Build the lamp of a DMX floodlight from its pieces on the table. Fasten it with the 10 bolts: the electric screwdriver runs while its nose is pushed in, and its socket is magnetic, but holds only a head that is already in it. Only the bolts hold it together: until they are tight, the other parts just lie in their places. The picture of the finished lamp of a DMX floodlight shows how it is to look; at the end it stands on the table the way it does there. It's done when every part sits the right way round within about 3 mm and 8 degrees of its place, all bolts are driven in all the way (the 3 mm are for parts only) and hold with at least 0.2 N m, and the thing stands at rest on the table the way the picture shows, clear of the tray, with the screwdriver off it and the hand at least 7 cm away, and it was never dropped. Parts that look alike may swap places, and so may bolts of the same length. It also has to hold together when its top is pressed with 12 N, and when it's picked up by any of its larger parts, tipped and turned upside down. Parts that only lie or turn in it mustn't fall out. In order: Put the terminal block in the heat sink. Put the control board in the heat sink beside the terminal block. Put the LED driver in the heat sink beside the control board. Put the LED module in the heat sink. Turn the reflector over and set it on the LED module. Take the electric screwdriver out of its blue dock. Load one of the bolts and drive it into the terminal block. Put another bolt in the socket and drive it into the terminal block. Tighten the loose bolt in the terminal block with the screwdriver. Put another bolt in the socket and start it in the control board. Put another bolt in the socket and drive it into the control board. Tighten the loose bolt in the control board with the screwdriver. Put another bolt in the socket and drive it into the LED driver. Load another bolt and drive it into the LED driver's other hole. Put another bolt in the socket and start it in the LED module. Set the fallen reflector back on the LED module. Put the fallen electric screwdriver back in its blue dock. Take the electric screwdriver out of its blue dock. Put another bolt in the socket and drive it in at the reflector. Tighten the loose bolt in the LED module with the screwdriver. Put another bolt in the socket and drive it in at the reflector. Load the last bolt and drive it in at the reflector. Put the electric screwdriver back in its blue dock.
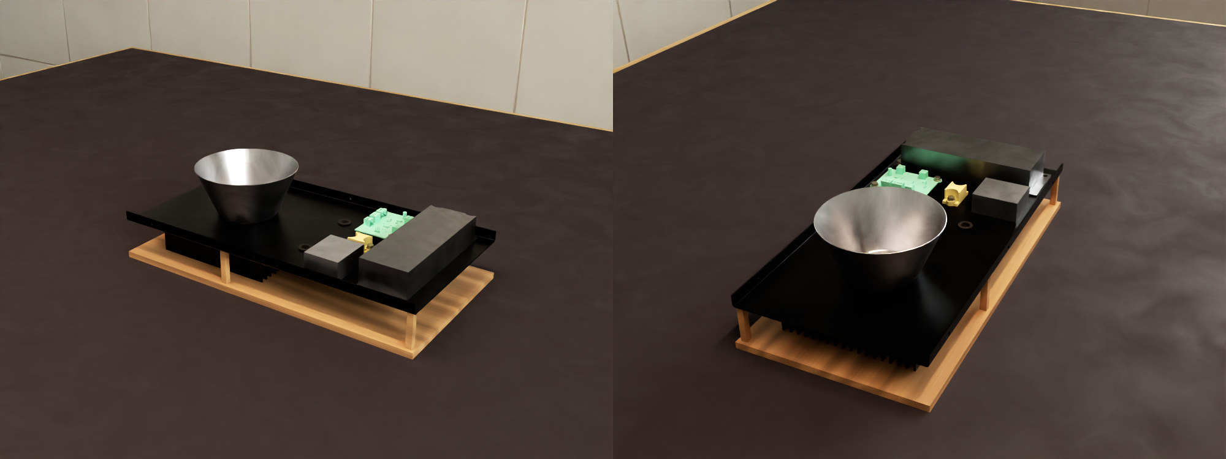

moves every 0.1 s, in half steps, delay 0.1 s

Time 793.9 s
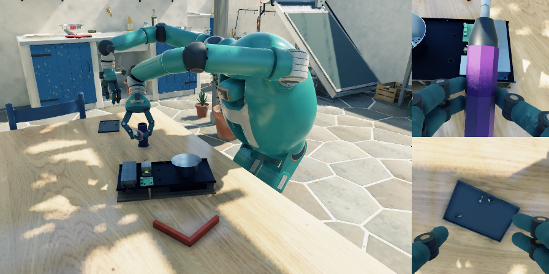C523 R388613626500600500566500425069t500456644i512543645m488542645e445542674 L442610517510578438401500484025t500521645i512478647m488479646e493544511

L498402518533502500500
L496414521542500501500
L496432524545500501500
L496444524545500501500
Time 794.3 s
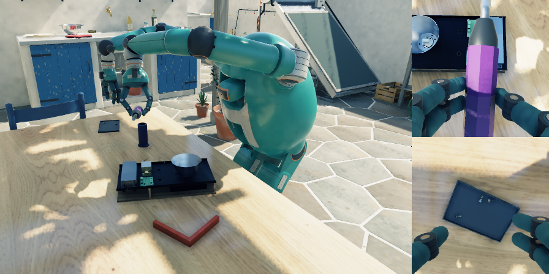C523 R388613626500600500566500425069t500456644i512543645m488542645e445542674 L441590522509591460401502485025t500521645i512478646m488479646e497532504

L496450521544502502500
L495454523546502503500
L496460524547500502500
L497466527547500502500
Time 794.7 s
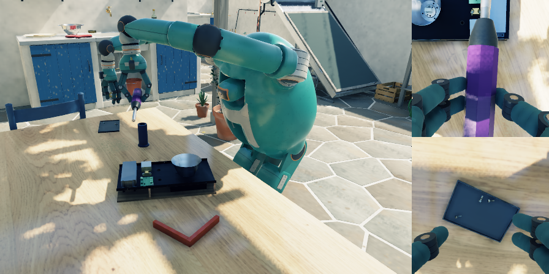C523 R388613626500600500566500425069t500456644i512543645m488542645e445542674 L440582527507599488401505487025t500521645i512478646m488479646e501529496

L498470529546502503500
L497476534546502503500i500522491m500519493
L496480536544500502500
L494484534544500502500
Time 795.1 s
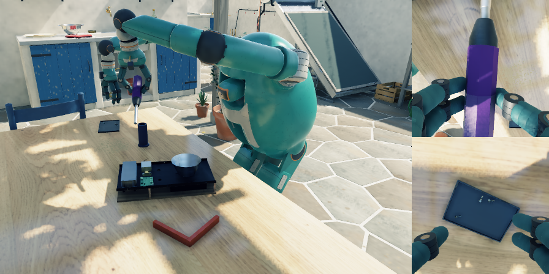C523 R388613626500600500566500425069t500456644i512543645m488542645e445542674 L439575535504596526401507490025t500521645i512478646m488479646e503533490

L493488536546502503500
L495494537547502505500
L495498540546500503500
L495500540546500503500
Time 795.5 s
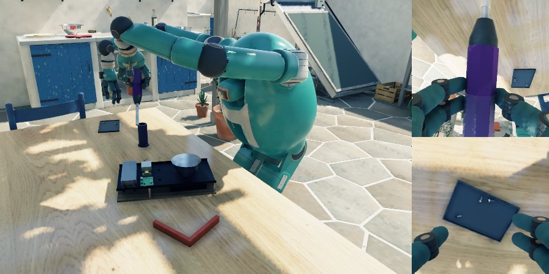C523 R388613626500600500566500425069t500456644i512543645m488542645e445542674 L438573542502585553400507493025t500521645i512478646m488479646e504541485

L496502543546500503500
L495504544547500505500
L495506544546500506500
L494510546544500505500
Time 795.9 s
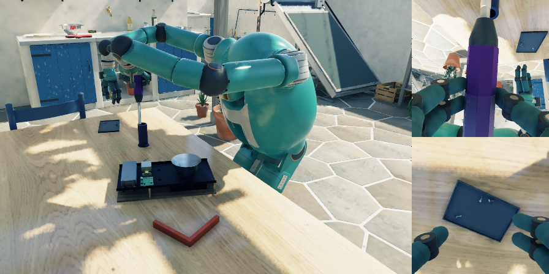C523 R388613626500600500566500425069t500456644i512543645m488542645e445542674 L436573553499558581400505495025t500521645i512478646m488479646e505554482

L493512548544500505500
L494512549544500505500
L495512544543500504500
L496510536534500503500
